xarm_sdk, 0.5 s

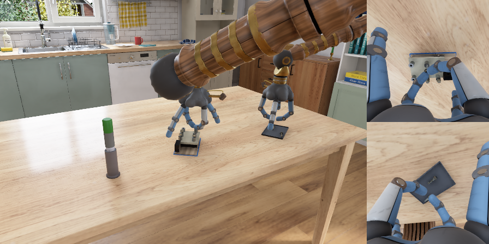R 547 -402 58, 0 0 -100, -94 -35 0, 13, tips 0 -16 163, 145 0 159, 0 16 163, -146 0 158. L 714 -31 77, 0 0 -100, -99 17 0, 2, tips 0 10 162, 127 0 172, 0 -11 162, -127 0 172. Base. Camera 19 726 524, 66 -65 -38, -70 -71 0
right.set_servo_cartesian([547.3, -402.2, 57.7, -179.9, -0.1, -69.3])
right.set_gripper_position(56)
right.move_thumb(0.0, -16.4, 162.7)
right.move_index(144.6, 0.1, 158.9)
right.move_middle(0.1, 15.9, 162.5)
right.move_ring(-145.8, 0.1, 157.6)
left.set_servo_cartesian([714.0, -31.1, 76.7, -180.0, -0.1, -99.7])
left.set_gripper_position(8)
left.move_thumb(0.0, 10.5, 162.4)
left.move_index(127.3, 0.0, 171.5)
left.move_middle(-0.3, -11.0, 162.3)
left.move_ring(-126.7, -0.2, 171.6)
base.move(0.0, 0.0, 0.0)

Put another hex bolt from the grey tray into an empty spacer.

right.set_servo_cartesian([548.7, -404.8, 44.5, -179.9, -0.1, -69.3])
right.move_thumb(0.0, -15.7, 162.9)
right.move_index(146.4, 0.1, 157.6)
right.move_middle(0.1, 16.0, 162.5)
right.move_ring(-145.8, 0.1, 157.7)
left.set_servo_cartesian([713.9, -32.9, 76.1, -180.0, -0.1, -99.7])
left.set_gripper_position(0)
left.move_thumb(0.0, 8.4, 161.0)
left.move_index(127.2, 0.0, 171.6)
left.move_middle(0.1, -7.0, 159.5)
left.move_ring(-126.6, -0.2, 171.7)
base.move(-0.1, 0.0, 0.0)
